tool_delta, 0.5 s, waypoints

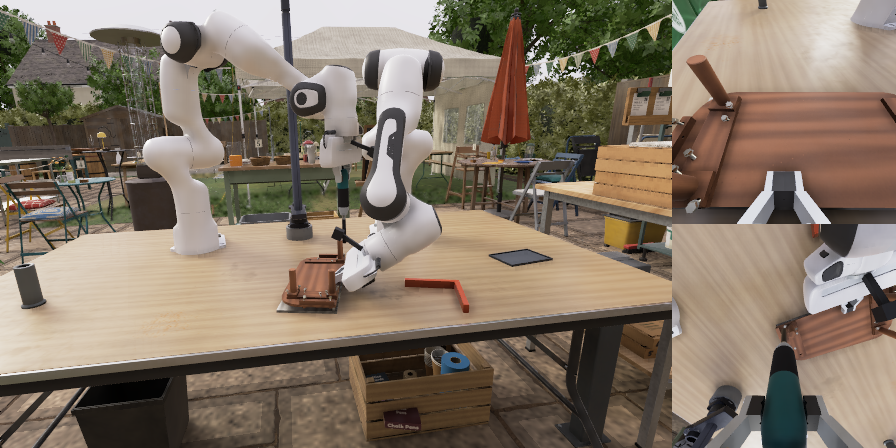R 15 116 977, 0 100 0, -43 0 -90, 31. L -10 346 812, -85 52 8, 9 0 100, 0. Camera 380, -1 25 97, 100 3 0

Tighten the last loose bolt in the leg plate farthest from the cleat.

R498502527500500500490 L495502503500499499501
